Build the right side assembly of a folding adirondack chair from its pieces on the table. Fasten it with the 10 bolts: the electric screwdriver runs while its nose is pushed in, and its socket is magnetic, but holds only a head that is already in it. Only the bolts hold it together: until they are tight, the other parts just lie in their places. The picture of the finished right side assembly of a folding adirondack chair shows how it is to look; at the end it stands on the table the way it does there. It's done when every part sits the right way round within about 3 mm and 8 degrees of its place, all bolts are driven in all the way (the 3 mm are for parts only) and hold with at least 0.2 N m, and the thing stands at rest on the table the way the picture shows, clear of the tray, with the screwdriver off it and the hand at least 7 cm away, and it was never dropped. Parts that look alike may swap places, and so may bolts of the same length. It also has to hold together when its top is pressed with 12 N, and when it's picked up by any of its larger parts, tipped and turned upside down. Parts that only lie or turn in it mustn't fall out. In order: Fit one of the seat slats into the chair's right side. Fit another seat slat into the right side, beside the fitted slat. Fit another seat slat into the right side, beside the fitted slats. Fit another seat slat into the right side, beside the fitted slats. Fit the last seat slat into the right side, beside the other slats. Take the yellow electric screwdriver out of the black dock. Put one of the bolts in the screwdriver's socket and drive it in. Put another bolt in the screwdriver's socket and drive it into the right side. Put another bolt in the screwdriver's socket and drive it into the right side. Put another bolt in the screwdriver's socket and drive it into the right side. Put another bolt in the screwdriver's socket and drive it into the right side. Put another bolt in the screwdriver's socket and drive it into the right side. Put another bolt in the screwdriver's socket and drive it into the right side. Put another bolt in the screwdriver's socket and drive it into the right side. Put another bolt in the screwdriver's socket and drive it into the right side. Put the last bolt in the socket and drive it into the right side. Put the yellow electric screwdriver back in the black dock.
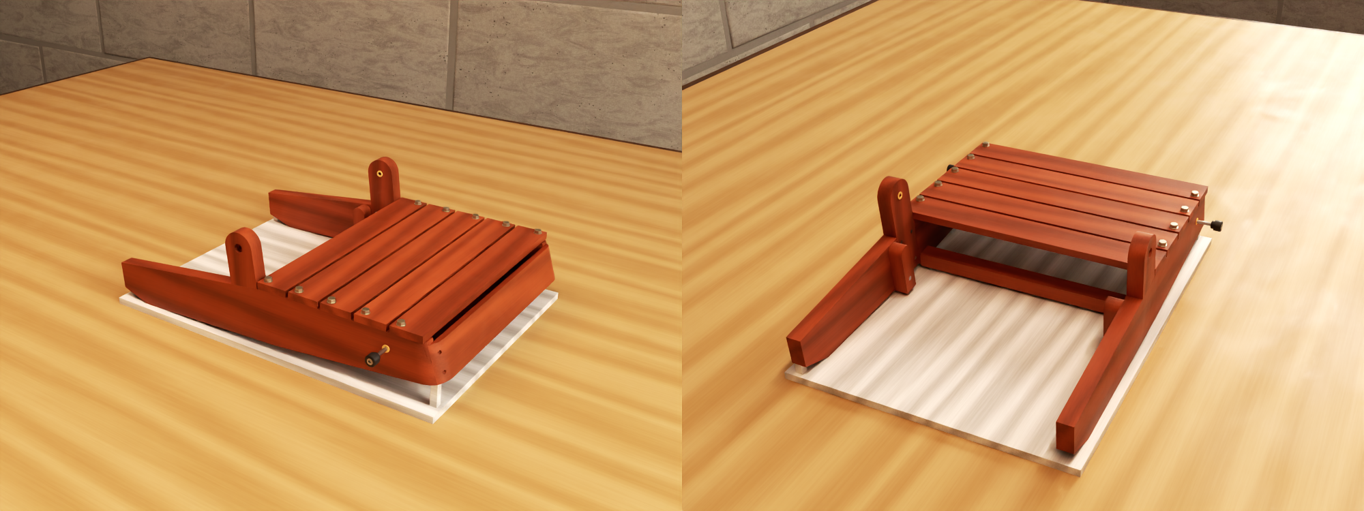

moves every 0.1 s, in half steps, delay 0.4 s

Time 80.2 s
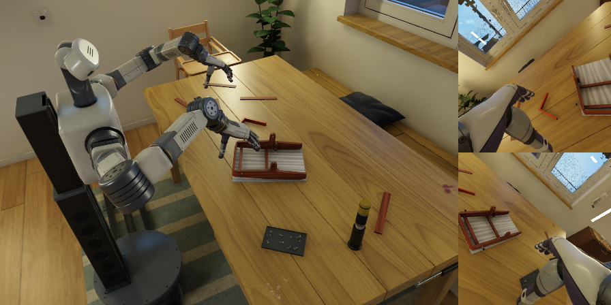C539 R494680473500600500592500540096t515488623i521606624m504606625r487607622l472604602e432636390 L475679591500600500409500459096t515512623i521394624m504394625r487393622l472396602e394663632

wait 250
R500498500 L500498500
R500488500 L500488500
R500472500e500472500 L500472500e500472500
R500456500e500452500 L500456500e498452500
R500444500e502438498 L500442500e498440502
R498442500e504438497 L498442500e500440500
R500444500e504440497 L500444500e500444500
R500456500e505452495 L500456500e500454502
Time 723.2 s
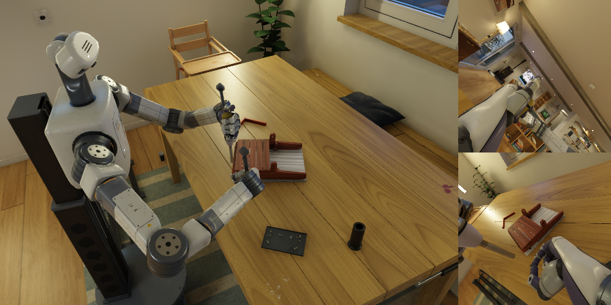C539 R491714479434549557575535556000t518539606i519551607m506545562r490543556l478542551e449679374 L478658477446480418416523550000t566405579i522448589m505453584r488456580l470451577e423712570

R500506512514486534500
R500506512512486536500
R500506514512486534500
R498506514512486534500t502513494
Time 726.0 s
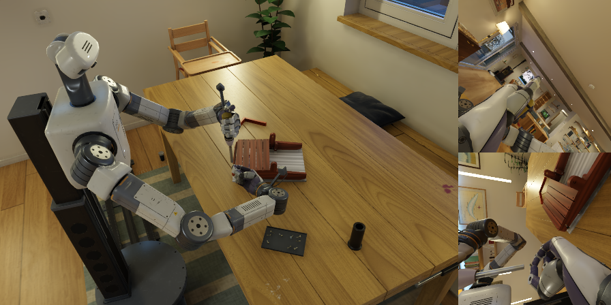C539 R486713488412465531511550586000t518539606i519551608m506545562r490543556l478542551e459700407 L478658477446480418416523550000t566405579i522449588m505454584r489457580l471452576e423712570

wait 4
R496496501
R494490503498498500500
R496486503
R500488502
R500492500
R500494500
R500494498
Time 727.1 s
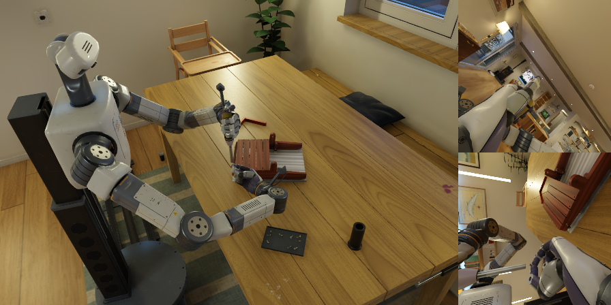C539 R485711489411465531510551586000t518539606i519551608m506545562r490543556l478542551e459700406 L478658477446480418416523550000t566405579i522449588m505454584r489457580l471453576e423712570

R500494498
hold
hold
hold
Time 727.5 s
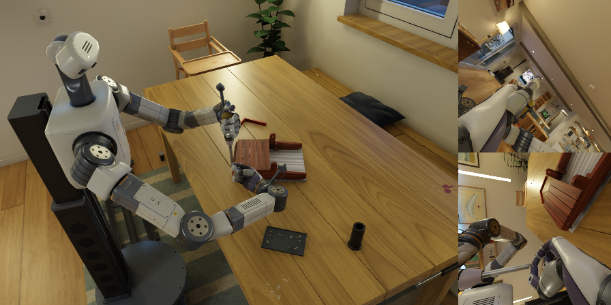C539 R486710489411465531510551585000t518539606i519551608m506545562r490543556l478542551e460699406 L478658477446480418416523550000t566405579i522449588m505454584r489457580l471453576e423712570

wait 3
R498500500502500500500
R500500500511500494500
R500500502520500488500
R500500502528500485500
R500500502528502485500
R500498502530500485500
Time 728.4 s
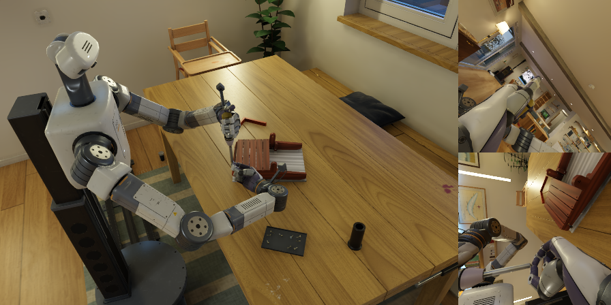C539 R485709488411465531510551586000t518539606i519551608m506545562r490543556l478542551e459699406 L478658477446480418416524550000t566405579i522449588m505454584r489457580l471453576e423712570

R500498500530500483500
R500498502530500483500
R500500500526500485500 Li500502496
R498500500519500491500
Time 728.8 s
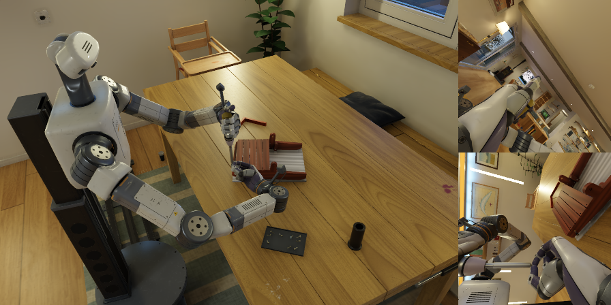C539 R486710489409469525514535593000t518539606i519551608m506545562r490543556l478542551e459702409 L478658477446480418416523550000t566405579i522449588m505454584r489457580l471453576e423712570

hold
Rt501512493
hold
R500500500
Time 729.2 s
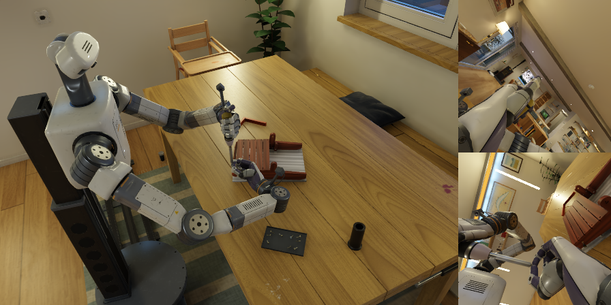C539 R486710489405475520517514598000t518539606i519551608m506545562r490543556l478542551e459704414 L478658477446479418416524550000t566405579i522449588m505454584r489457580l471453576e423713570

hold
R500500500502500498500
R501498504511500492500
R503496506520500488500
R503496508522500488500
R503498506517500491500 Lr500500496
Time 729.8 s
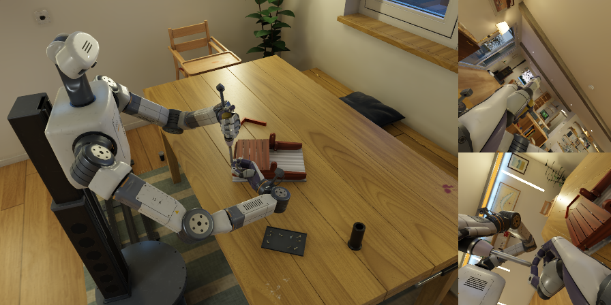C539 R486710489405475519517510598000t518539606i519551608m506545562r490543556l478542551e459705414 L478658477446479419416523549000t566405579i522449588m505454584r489457580l471453576e423713570

R501498504509500494500
hold
R500500500
R500502500
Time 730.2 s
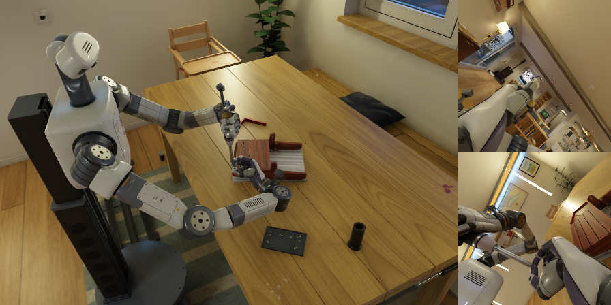C539 R486710490403480516517497598000t518539606i519551608m506545562r490543556l478542551e459705418 L478658477446479418416524550000t566405579i522450588m505454584r489457580l471453576e423713570

hold
Li500502495
hold
hold
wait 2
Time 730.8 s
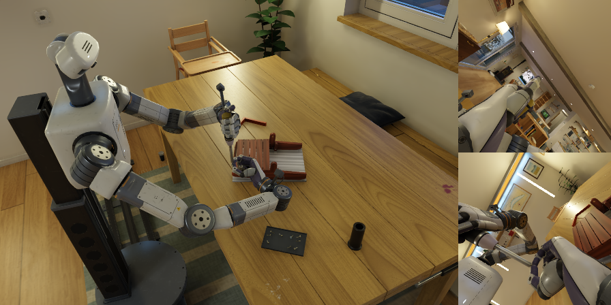C539 R486710490403481516517494598000t518539606i519551608m506545562r490543556l478542551e460705420 L478658477446480418416523550000t566405579i522450588m505454584r489457580l471453576e423712570

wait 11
R500502500t501510494i503488490
Rt500504498i501495497
Rt500499500i500501500
Rt500497500i500503500 Lr500500496
Rt500495500i500505500
Rt500491501i499511500m500499504r500500503l500499501
Rt499495500m500499506r500499504l500498505
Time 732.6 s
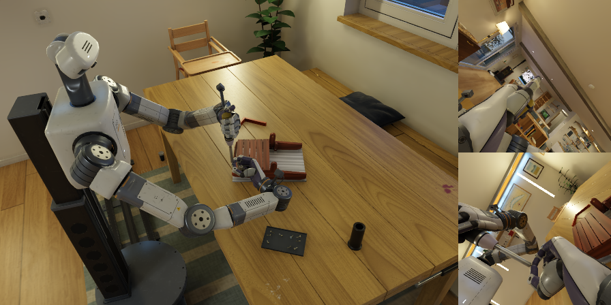C539 R486710490403481516517494598000t519539606i519551608m506545562r490543556l478542551e460705420 L478658477446480418416523550000t566405579i522450588m505454584r489457580l471453576e423713570

Rm500500506r500498507l500499504
Ri499502500m500500506l500499503
Rm500500506r500501503l500500502
Rr500500502
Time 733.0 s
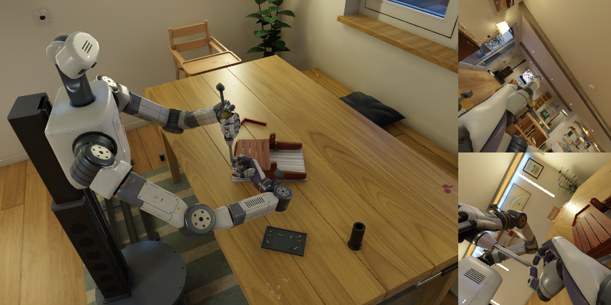C539 R486710490403481516517494598001t518534607i519557608m506544563r490543557l478541551e460705420 L478658477446480418416523550000t566405579i522450588m505454584r489457580l471453576e423712570

R502500500r500500502l500500502
R508502499m500500501r500499502
R516506497r500499502l501499503
R524508496
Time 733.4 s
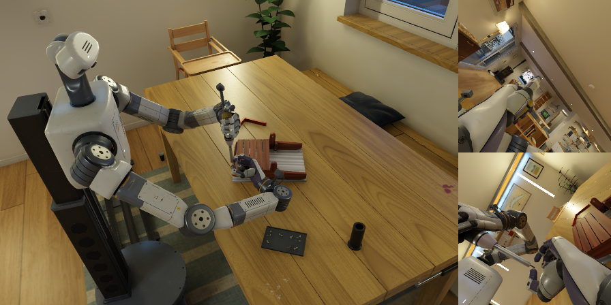C539 R486710490403481516517494598007t518532606i518563608m506544571r490541563l478540556e460705420 L478658477446480418416523550000t566405579i522450588m505454584r489457580l471453576e423712570

R532512497496502501500
R538514498490504500500
R536514500482506499500 L505502503500498498500
R531514503473508498500 L512506510
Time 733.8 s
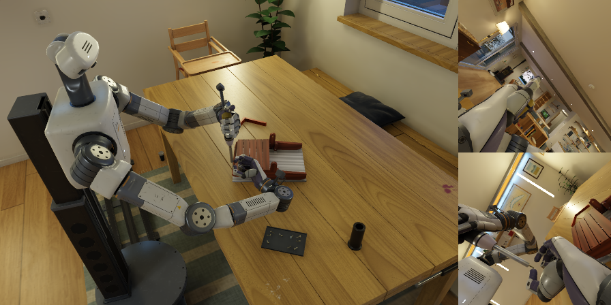C539 R488711490403481516517494598007t518531606i518563608m506543574r490540566l478539558e460705422 L478658477446480418416523550000t566405579i522450588m505454584r489457580l471453576e423712570

R527514506467512499500 L524516522500494498500
R524512508463514498500 L538524534500492500500
R524512508463516496500 L554536546500488500500
R526512508463518496500e505480457 L566542556498486500500e496502501
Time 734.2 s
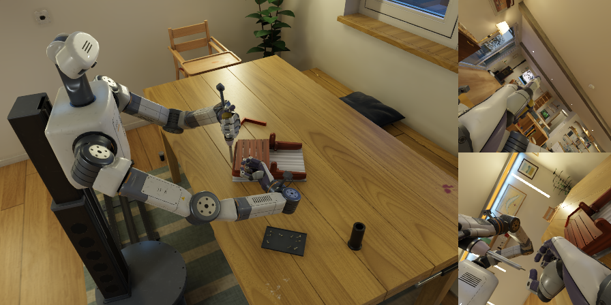C539 R495713489403482519520500598007t518531606i518563608m506543574r490540566l479539560e464700429 L478658477446480418416524549000t566405579i522450588m505454584r489457580l471453576e423713570

R525512506465520496500 L571548561498484500500
R525510506464522494500 L572550563498484500500
R522512508466522492500 L569550561500484500500
R522510508466524492500 L569550559500484498500
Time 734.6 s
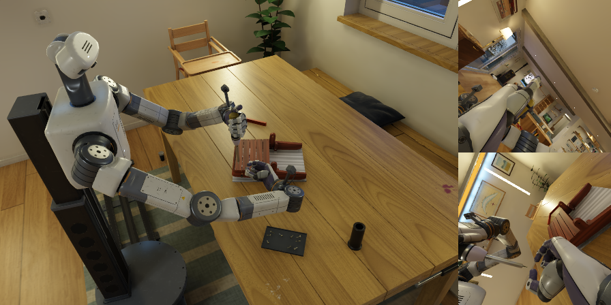C539 R500716491406489531528523593007t518531606i518563608m506543574r490540566l479539560e465697424 L486663484451479416414524544000t566405579i522450588m505454584r489457580l471453576e422714570

R522512508470526489500 L564548554500486498500
R522510508471528487500 L555546548498488500500
R522510508473528486500 L540542534500490500500
R520508509473530486500 L524540522500494500500e508494497
